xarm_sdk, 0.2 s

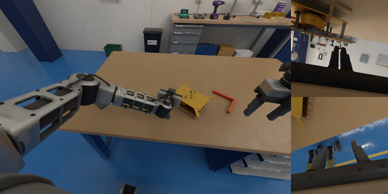R 420 -300 212, 0 0 -100, 0 -100 0, 60. L 597 -25 101, 93 -21 -32, 22 98 0, 6. Base. Head 14 45. Camera 119 19 510, 69 17 -71, 24 -97 0
right.set_servo_cartesian([419.6, -299.9, 212.3, -179.8, -0.1, -0.2])
right.set_gripper_position(464)
left.set_servo_cartesian([596.9, -25.2, 100.5, 179.2, 71.5, 166.5])
left.set_gripper_position(47)
base.move(0.0, 0.0, 0.0)
head.move(13.7, 45.0)

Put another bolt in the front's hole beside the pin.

left.set_servo_cartesian([596.2, -26.4, 95.5, 179.3, 71.5, 166.5])
left.set_gripper_position(1)
